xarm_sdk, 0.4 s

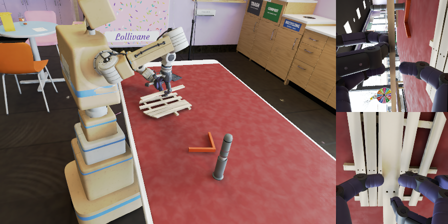R 376 -137 114, -1 9 -100, -8 99 9, 18, tips 0 -19 130, 0 16 131. L 408 -137 114, 6 -100 -5, 0 5 -100, 18, tips 0 18 130, 0 -17 131. Base. Camera -236 -1138 758, 45 70 -56, 86 -51 6
right.set_servo_cartesian([376.4, -136.8, 114.0, 174.8, 0.1, -175.5])
right.set_gripper_position(125)
right.move_thumb(0.0, -19.0, 130.3)
right.move_index(0.0, 16.0, 131.0)
left.set_servo_cartesian([407.8, -137.5, 114.4, -92.6, -0.1, -176.5])
left.set_gripper_position(121)
left.move_thumb(0.0, 17.6, 130.1)
left.move_index(0.0, -16.9, 130.6)
base.move(0.0, 0.0, 0.0)

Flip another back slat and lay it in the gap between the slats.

right.set_servo_cartesian([376.3, -136.6, 114.2, 174.8, 0.1, -175.5])
right.set_gripper_position(26)
right.move_thumb(0.0, -11.2, 126.7)
right.move_index(0.0, 2.3, 123.8)
left.set_servo_cartesian([405.5, -97.3, 115.8, -92.6, -0.1, -176.5])
left.move_thumb(0.0, 17.4, 130.2)
left.move_index(0.0, -17.9, 130.8)
base.move(0.1, 0.2, 0.0)
